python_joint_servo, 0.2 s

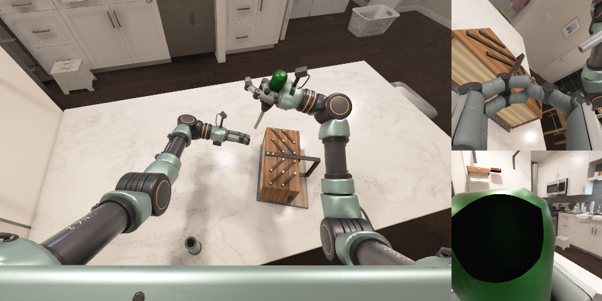R joints 20 7 99 98 -70 25, 567 -55 454, 28 95 16, 96 -29 2, 0, tips 0 6 136, 12 -30 59, -12 -31 60. L joints 39 -9 36 73 -88 32, 556 -90 207, -14 -98 -16, -69 -2 73, 0, tips 0 6 128, 12 -4 129, -12 -5 130. Torso joints 796. Base. Head 0 56. Camera 126 -1 785, 56 0 -83, 0 -100 0
right.servo_j([0.342, 0.127, 1.723, 1.703, -1.222, 0.444])
right.gripper.move(0.000)
right.move_thumb(0.000, 0.006, 0.136)
right.move_index(0.012, -0.030, 0.059)
right.move_middle(-0.012, -0.031, 0.060)
left.servo_j([0.677, -0.166, 0.621, 1.279, -1.527, 0.567])
left.gripper.move(0.000)
left.move_thumb(0.000, 0.006, 0.128)
left.move_index(0.012, -0.004, 0.129)
left.move_middle(-0.012, -0.005, 0.130)
torso.move(0.796)
base.move(0.000, 0.000, 0.000)
head.move(0.001, 0.977)

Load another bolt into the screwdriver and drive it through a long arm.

right.servo_j([0.344, 0.128, 1.728, 1.694, -1.225, 0.454])
right.move_thumb(0.000, 0.014, 0.132)
right.move_index(0.008, 0.012, 0.021)
right.move_middle(-0.008, 0.011, 0.020)
left.servo_j([0.668, -0.169, 0.638, 1.279, -1.520, 0.584])
left.move_index(0.012, -0.004, 0.130)
left.move_middle(-0.012, -0.004, 0.129)
head.move(0.001, 0.979)
